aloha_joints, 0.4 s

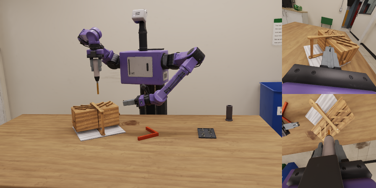R joints 139 29 58 90 -14 -108 68, 495 -135 1139, 0 -1 -100, 26 -97 1, 36. L joints 110 45 34 107 71 -46 37, 506 61 937, 26 -95 -15, -97 -26 0, 2. Torso joints 729. Base. Camera 1859 765 1324, -89 -39 -21, -40 92 -4
[1.928, 0.780, 0.590, 1.869, 1.238, -0.794, 0.644, 0.02, 2.433, 0.512, 1.020, 1.571, -0.247, -1.888, 1.182, 0.38, 0.729, 0.000, 0.000, 0.000]

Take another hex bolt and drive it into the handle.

[1.926, 0.781, 0.590, 1.869, 1.238, -0.796, 0.643, 0.00, 2.359, 0.196, 1.079, 1.326, -0.170, -1.861, 1.247, 0.01, 0.730, 0.000, 0.000, 0.000]
